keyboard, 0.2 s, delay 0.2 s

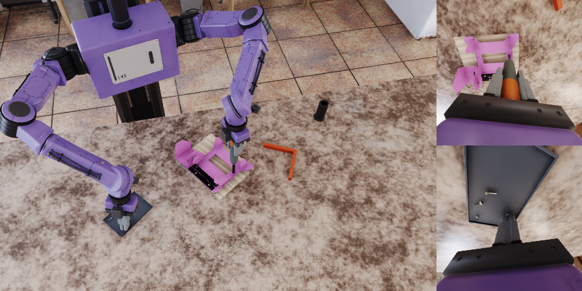R -321 1153 476, -5 94 -34, 99 -1 -15, 2. L 54 991 684, 1 100 -1, 51 -1 -86, 30. Base. Camera 1932, 0 82 57, 100 0 0

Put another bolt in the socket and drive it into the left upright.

R> x1 L> a1 r3 q2 x30
